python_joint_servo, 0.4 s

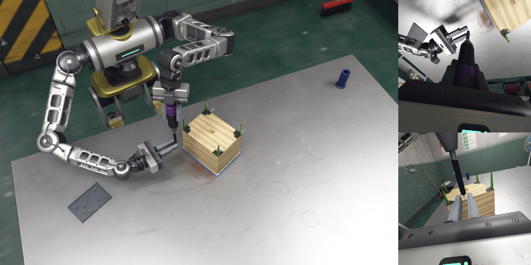R joints 50 41 -64 88 -25 49 -96, 463 -19 956, -1 100 0, 100 1 1, 12. L joints 106 14 -72 84 94 -98 34, 468 -14 1134, 24 -18 -95, 62 79 1, 34. Torso joints 376. Base. Camera 1176 -326 2148, -49 29 -82, 52 85 -1
right.servo_j([0.877, 0.713, -1.125, 1.531, -0.439, 0.859, -1.669])
right.gripper.move(0.012)
left.servo_j([1.854, 0.241, -1.263, 1.458, 1.633, -1.710, 0.589])
left.gripper.move(0.034)
torso.move(0.376)
base.move(0.000, 0.000, 0.000)

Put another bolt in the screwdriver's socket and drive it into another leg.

right.servo_j([0.918, 0.790, -1.134, 1.475, -0.497, 1.034, -1.698])
left.servo_j([1.874, 0.287, -1.235, 1.408, 1.646, -1.752, 0.502])
left.gripper.move(0.024)
